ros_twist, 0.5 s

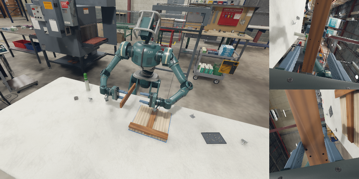R 498 -9 961, 0 100 0, 0 0 -100, 46. L 468 107 960, 0 -100 0, 0 0 100, 64. Base. Camera 1265 316 1595, -78 -26 -56, -34 94 4

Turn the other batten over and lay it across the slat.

right_twist: {linear: {x: 0.000, y: 0.000, z: 0.000}, angular: {x: 0.00, y: 0.00, z: 0.00}}
right_gripper: {position: 0.036}
left_twist: {linear: {x: 0.002, y: -0.032, z: 0.000}, angular: {x: 0.00, y: 0.00, z: 0.00}}
left_gripper: {position: 0.064}
cmd_vel: {linear: {x: 0.000, y: 0.000}, angular: {z: 0.000}}
